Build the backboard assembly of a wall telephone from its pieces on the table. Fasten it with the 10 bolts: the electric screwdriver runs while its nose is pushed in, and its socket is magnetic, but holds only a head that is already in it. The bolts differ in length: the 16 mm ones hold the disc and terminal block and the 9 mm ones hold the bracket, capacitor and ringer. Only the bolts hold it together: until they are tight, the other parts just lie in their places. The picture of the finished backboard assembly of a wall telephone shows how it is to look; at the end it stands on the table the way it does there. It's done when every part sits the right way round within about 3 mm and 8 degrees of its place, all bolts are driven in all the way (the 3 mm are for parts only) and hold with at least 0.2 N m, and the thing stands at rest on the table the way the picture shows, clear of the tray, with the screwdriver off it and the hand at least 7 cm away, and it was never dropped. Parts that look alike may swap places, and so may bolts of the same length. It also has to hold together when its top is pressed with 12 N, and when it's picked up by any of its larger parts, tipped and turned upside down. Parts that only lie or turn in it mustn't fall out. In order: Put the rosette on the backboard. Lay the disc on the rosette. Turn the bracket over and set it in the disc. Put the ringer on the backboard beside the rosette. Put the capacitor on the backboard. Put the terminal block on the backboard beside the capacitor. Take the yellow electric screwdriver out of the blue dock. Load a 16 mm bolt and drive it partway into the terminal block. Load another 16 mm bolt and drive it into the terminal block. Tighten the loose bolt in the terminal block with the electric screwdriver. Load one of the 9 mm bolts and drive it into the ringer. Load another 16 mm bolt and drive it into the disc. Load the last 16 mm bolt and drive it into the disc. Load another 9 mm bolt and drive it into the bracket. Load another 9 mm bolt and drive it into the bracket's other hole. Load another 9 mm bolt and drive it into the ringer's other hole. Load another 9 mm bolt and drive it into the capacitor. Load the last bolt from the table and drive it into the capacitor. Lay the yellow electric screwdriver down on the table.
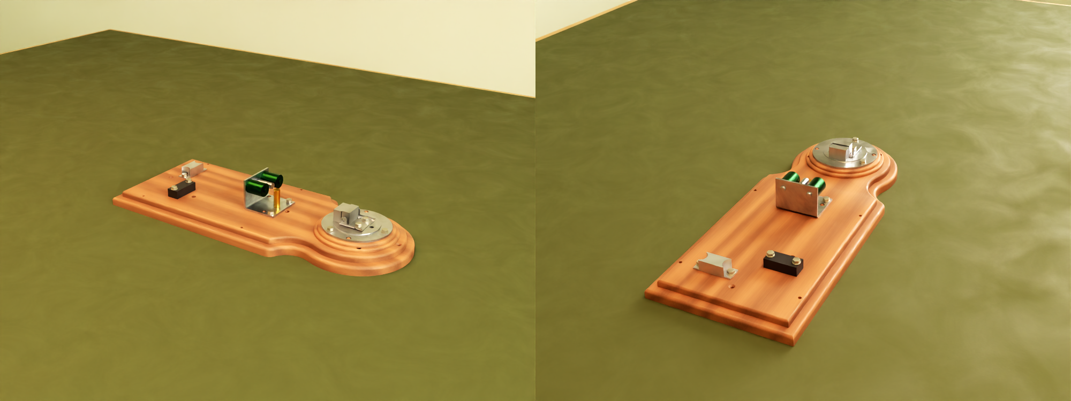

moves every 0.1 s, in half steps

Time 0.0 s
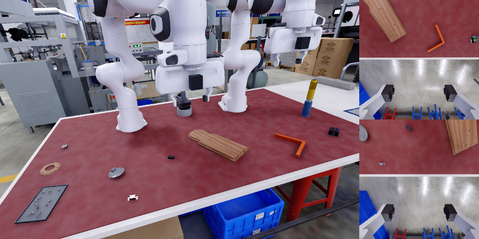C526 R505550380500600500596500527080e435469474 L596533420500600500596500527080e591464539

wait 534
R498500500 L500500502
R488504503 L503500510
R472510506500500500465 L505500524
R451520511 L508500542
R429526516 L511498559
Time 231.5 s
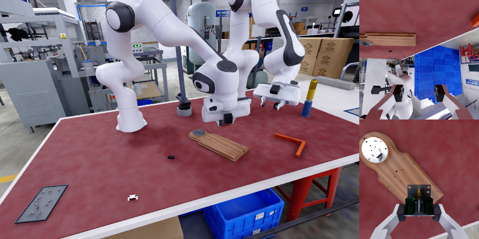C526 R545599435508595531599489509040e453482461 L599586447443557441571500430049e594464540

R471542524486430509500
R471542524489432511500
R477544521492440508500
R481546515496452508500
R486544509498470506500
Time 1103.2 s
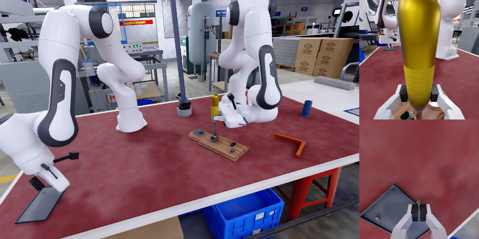C526 R389620371525596507578484440003e410487442 L534593449400499499499500600033e583483495

R601482544518518463500
R603484546520516463500 L498492498
R601484546520516463500 L496482498
R601486548520516465500 L483468489
R603486546522516465500 L469458478
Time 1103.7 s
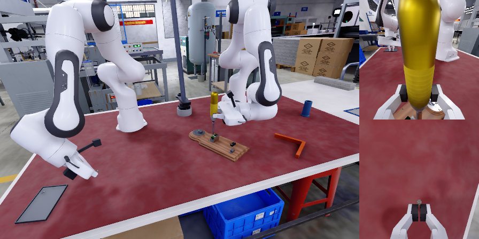C526 R416616383556582515560473425003e411483447 L532589447400499499499499600033e583481498

R603488544524514465500 L450454463e481486523
R601486542524514465500 L433454448
R601486542524514465500 L422458440
R603484544526512464500 L418460437
R601484544528510464500 L418464437
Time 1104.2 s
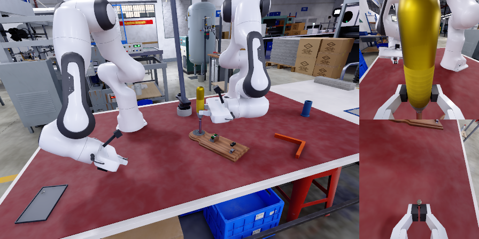C526 R440613393578559522544475414003e412482447 L515579435400499499499499600033e578480501

R601482544528510466500 L416466435
R601482544528508466500 L418470437
R601482546528508466500 L420470439
R601484546528506466500 L427476446
R599484544528506466500 L435482456
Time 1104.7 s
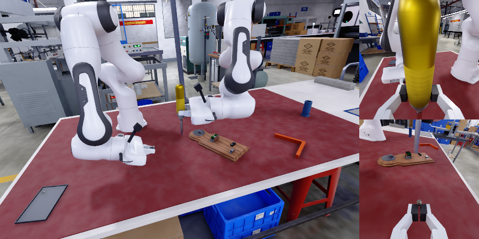C526 R469608406593524527530488405003e414486443 L492571417400499500500500600033e571485497

R593486541528504468500 L450494471e473518490
R582486535524502471500 L465500482
R564488526519502477500 L479504491
R541494518513502485500 L488504495
R521498509508500494500
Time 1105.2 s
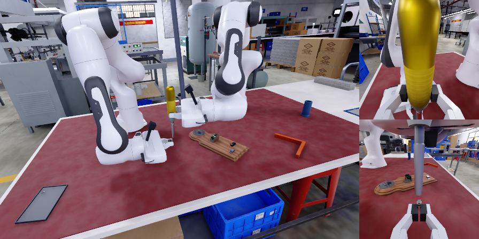C526 R486605413596502527527499404003e416492437 L485571414400499499499500600033e567488495

hold
hold
hold
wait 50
L500502500
L500506500
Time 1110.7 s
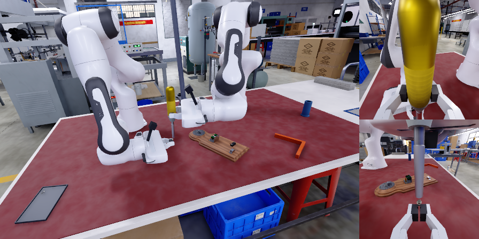C526 R486605414596500527527500404003e416492436 L485571414400499499499500600033e566488495

L500508500
L498508498
L498508500
R500500500500500498509 L500510500
hold
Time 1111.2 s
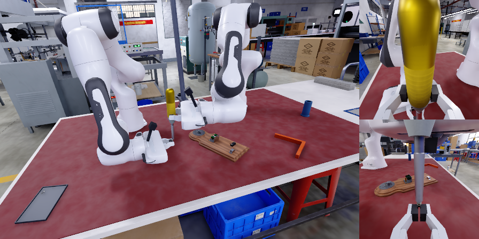C526 R486605414596500527527500404003e416493436 L485573414400499499499500600033e566489494

hold
R502496500 L502498500
L500494500
L496492500
L492494498
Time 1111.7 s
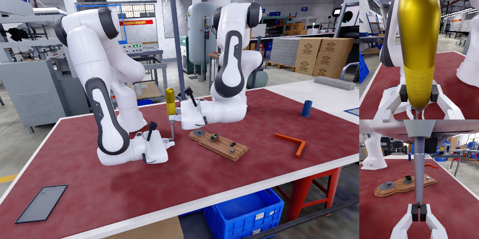C526 R487605414596500527527500404003e416493436 L485573414400499499499500600033e566489494

R498500500
L496502498
L498506500
L500506500
L500504500
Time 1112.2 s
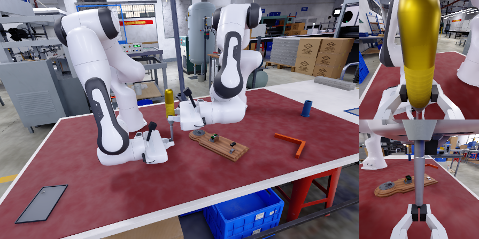C526 R486605414596500527527500404003e416493436 L484574413400499499499500600033e566490494

L500504500
L500506500
R502498500 L500506500
L500506500
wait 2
L500502502
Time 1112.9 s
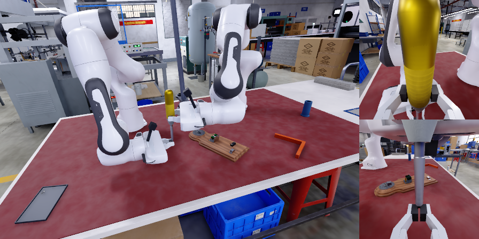C526 R486605414596500527527500404003e416493436 L484574413400499499499500600033e566490493

L500500500
L500500500
L500500500
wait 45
R500498500500500500515
R500498500500500500512
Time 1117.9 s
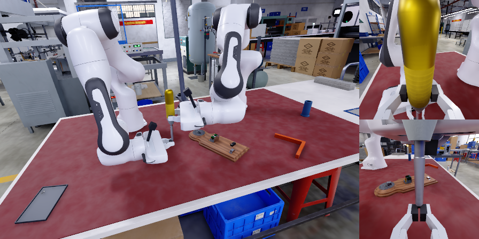C526 R487605414596500527527500404003e416493436 L484574413400499499499500600033e566490494

hold
hold
hold
hold
hold
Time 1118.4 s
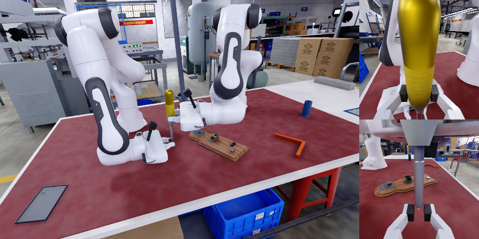C526 R487605414596500527527500404015e416493436 L484574413400499499499500600033e566490493

hold
hold
L504496502
L508494504
R506496502500500502500 L522494505
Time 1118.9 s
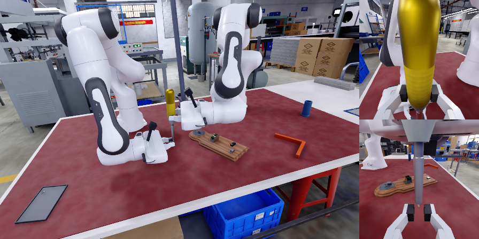C526 R487605414596500527527500404015e416493436 L485574414400499499499500600033e566490494

R514490503498500504497 L539494508
R532476502498500508509 L556496507
R550462501497500510500 L569502508
R564454502495500514497 L583510507
R570456502495500518497 L595518509
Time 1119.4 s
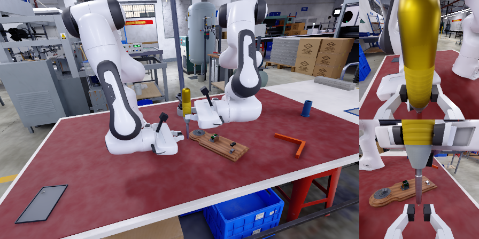C526 R498597414596509527527500404012e422485444 L502575416400499498498500600033e572486495

R574464504495500518500 L603520508e528500492
R576474506493500518500 L605520506
R576490506493500518497 L605520508
R576506504493500518500 L603522508
R578528503495502518500 L603524510
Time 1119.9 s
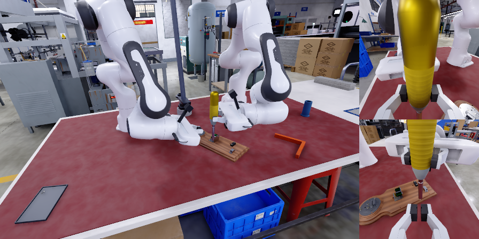C526 R518594415593527527528500404006e431479452 L530580418400499498498500600033e580486493

R582544501495502520504 L603524510
R580562503495502520500 L597526508e527518478
R578572505493500518500 L583530507
R571580508493500516500 L556534507500502502500
R558580507495502514497 L534534504
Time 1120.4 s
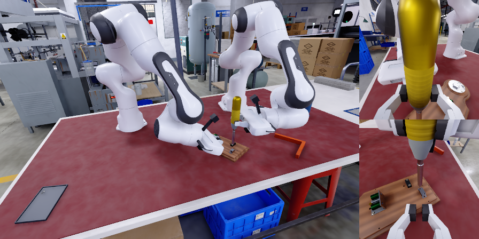C526 R539611416587542525528500404009e444490444 L551588420400499499499500600033e587490488

R540570502497502512500 L514530503
R526554500496502508500 L506522502
R514534499498502504507 L502514500
R504520502 L500508500
R500508498
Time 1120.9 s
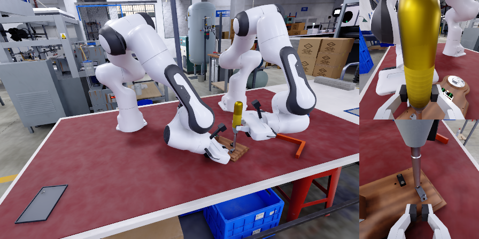C526 R544621417585546524527500404008e451499440 L552593421400498499499500600033e588494484

L500500500
hold
hold
hold
hold
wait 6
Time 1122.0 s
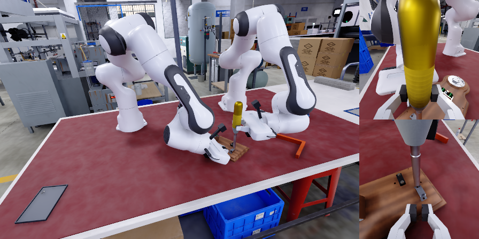C526 R544621417585547524527500404008e451499440 L552593421400498499499500600033e588494484

hold
hold
hold
hold
hold
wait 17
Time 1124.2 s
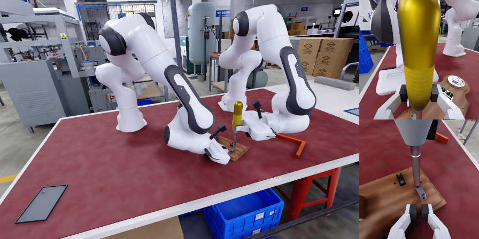C526 R544621417585547524527500404008e451499440 L552593421400498499499500600033e588494484

hold
hold
hold
hold
hold
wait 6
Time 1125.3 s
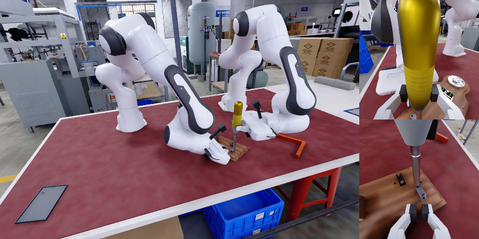C526 R544621417585547524527500404008e451499440 L552593421400498499499500600033e588494484

hold
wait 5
L500500500
hold
L498502500
L498502500500500498500
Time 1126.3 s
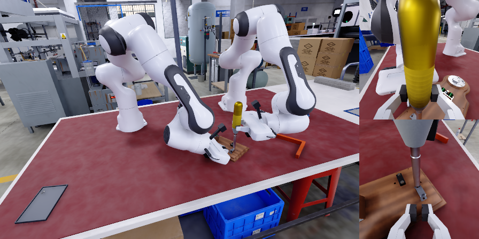C526 R544621417585547524527500404008e451499440 L552593421400498499499500600033e588494484

L500502500
L500502500
L500504500
L500504500
L500502500
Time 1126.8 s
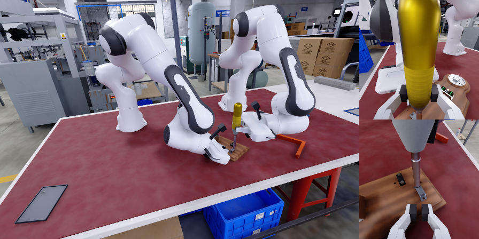C526 R544621417585547524527500404008e451499440 L552594421400499499499500600033e588495484

L500502500
L500502500
L500502500
hold
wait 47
L500500498
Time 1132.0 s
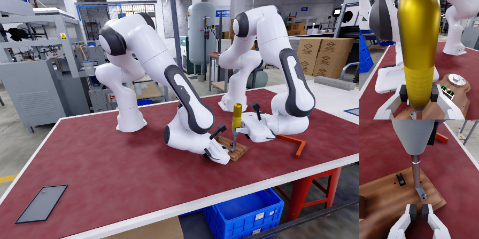C526 R544621417585547524527500404008e451499440 L552595421400499499499500600033e588495484

L500502498
L502504500
hold
L500506500
L500506500
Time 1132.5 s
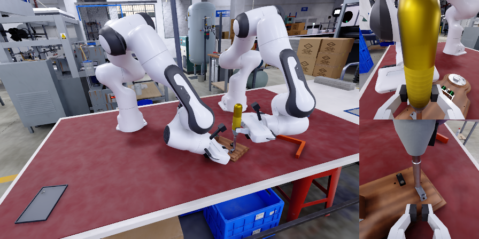C526 R544621417585547524527500404008e451499440 L552595420400499499499500600033e588495483

hold
hold
hold
hold
hold
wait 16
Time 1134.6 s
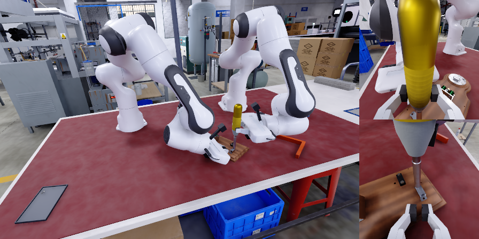C526 R544621417585547524527500404008e451499440 L552595420400499499499500600033e588496483

hold
hold
hold
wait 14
L500506500
hold
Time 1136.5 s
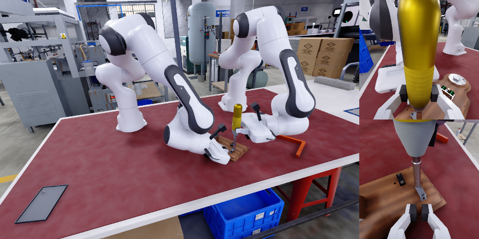C526 R544621417585547524527500404008e451499440 L552595420400499499499500600033e588496483

L500506500
L500504500
L500504500500500500500
hold
hold
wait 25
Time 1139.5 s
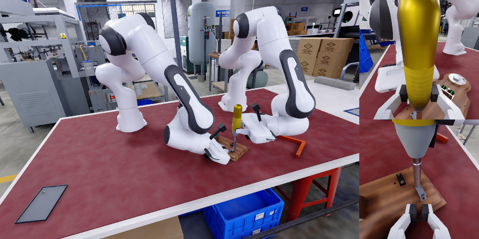C526 R544621417585547524527500404008e451499440 L552596420400499499499500600033e588496483

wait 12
R498500502498500502500
R494500508498500506500
R493500516498500508500
R491500525497500512500
R489500525495500512500
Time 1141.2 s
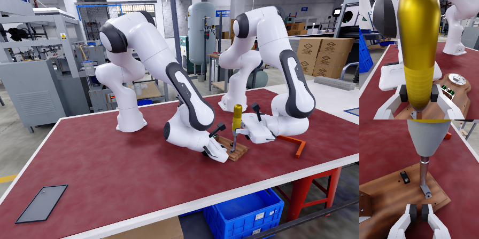C526 R542621420582552523527500404008e452497442 L552596420400499499499500600033e588496483

R489502523497498512500
R491506513498500508500
R498506508
R500506504500500502500
hold
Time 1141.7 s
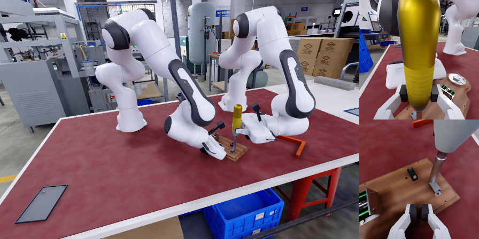C526 R541622423579557522527500404008e453495444 L552596420400499499499500600033e588496483

R500504502
hold
hold
R500502500
hold
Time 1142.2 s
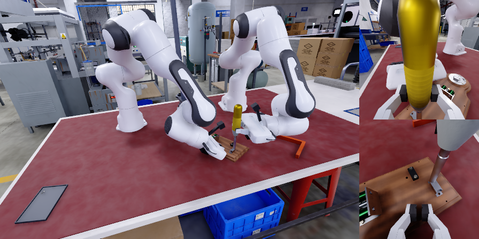C526 R541623423579557522527500404008e453496444 L552596420400499499499500600033e588496483

hold
R498502500
hold
hold
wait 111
L500502500
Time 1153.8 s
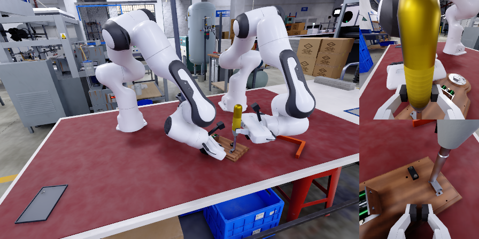C526 R540623423579557522527500404008e453496444 L552596420400499499499500600033e588496483

L500500500
L500496500
L500492500
L500486500
L500480500
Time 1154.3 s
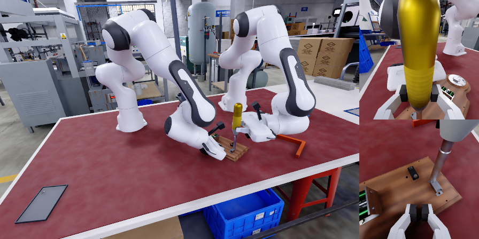C526 R540623423579557522527500404008e453496444 L552594420400499499499500600033e588495484

R498500500 L500484502
R490494499 L500490500
R478486495498500502497 L500494500
R461482488
R441482483496498506500
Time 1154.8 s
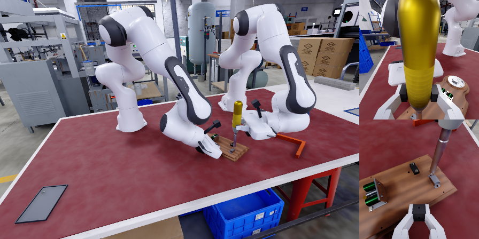C526 R536621422578558522527499404000e450492445 L552592420400499499499500600033e588493485

R416490475495498510500
R404494471493496512500
R398502468493496514500
R402502470493496514500
R402502472493496514500
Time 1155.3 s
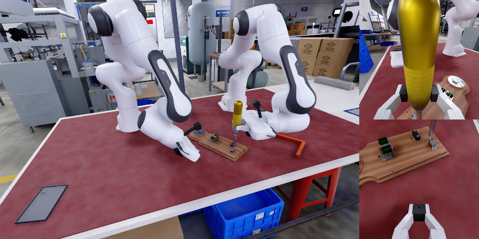C526 R509620414570569519530496405000e442485449 L552592420400499499499500600033e588493485

R402502474493496514500 L500498500
R398506472493496514500
R398508470493496514500
R402506468493496514500
R406502469493496516500
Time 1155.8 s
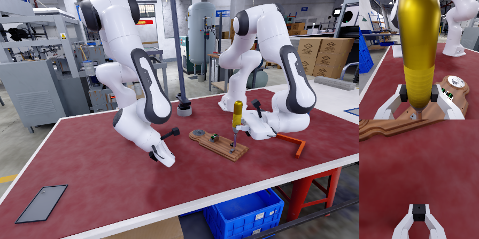C526 R483621407560578517535494406000e435481452 L552592421400499499499500600033e588493485

R402500470493496516500
R398500472493496516500
R394502474493496516500
R396502474493496514500
R400502474493496514500
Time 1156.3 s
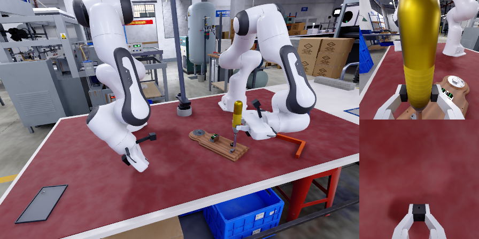C526 R456621399548587514539493408000e429478453 L552592421400499499499500600033e588493485

R402502472493496514500
R400502470493494516500
R398504468493494516500
R398504468493496516500
R398504472493496516500
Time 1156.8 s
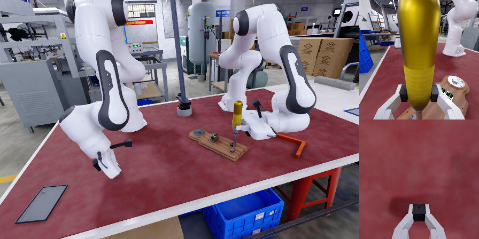C526 R431622392536593510544493411000e423479452 L552592421400499499499500600033e588493485

R402502472493496514500
R402502472495496514500
R398502472495496516500
R398502470493496516500
R398504472493496516500
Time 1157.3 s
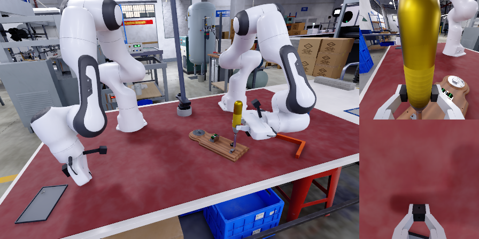C526 R402622384522597506549494413000e418481448 L552592420400499499499500600033e588493485

R400504472495496516500
R400504470495496516500
R398502468495496516500
R394502472495494516500
R400502476495494514500
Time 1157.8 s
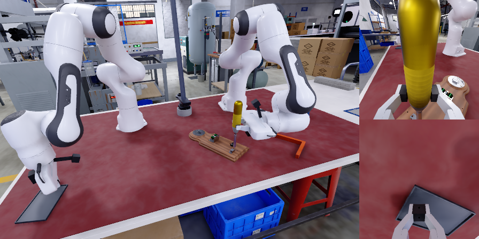C526 R378623377509600503554498416000e413487442 L552592421400499499499500600033e588493485

R413502477495496512500
R433502480495498510500
R453504487496498508500
R471502492498500506500
hold
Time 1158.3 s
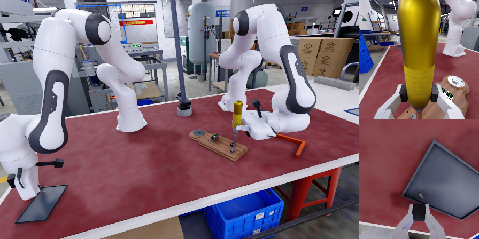C526 R361624372500600501556500417000e409491438 L552592420400499499499500600033e588493485

R498498498498500502500
R502500500
hold
hold
hold
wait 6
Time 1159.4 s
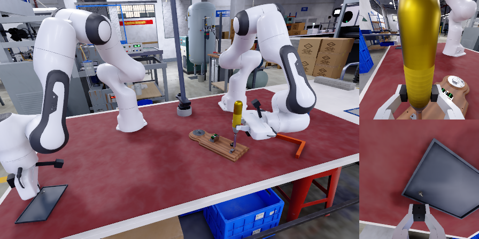C526 R361624372500600500556500417000e409491438 L552592420400499499499500600033e588493485

hold
hold
hold
hold
hold
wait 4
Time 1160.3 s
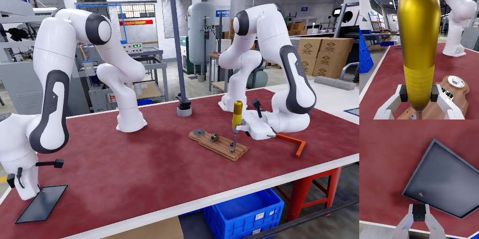C526 R361624372500600500556500417000e409491438 L552592420400499499499500600033e588493485

hold
hold
hold
hold
hold
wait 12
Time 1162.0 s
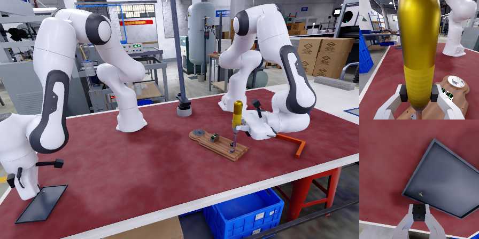C526 R361624372500600500556500417000e409491438 L552592420400499499499500600033e588493485

hold
hold
hold
hold
hold
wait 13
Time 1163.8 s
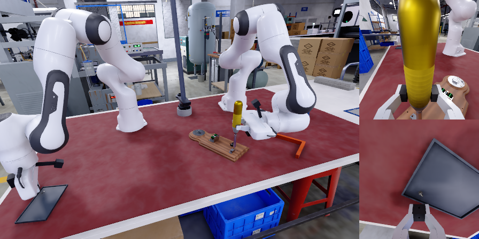C526 R361624372500600500556500417000e409491438 L552592420400499499499500600033e588493485

hold
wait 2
R500502500500508500500
R500506502500518500500
R500510502500526500500
R498514502500528500500
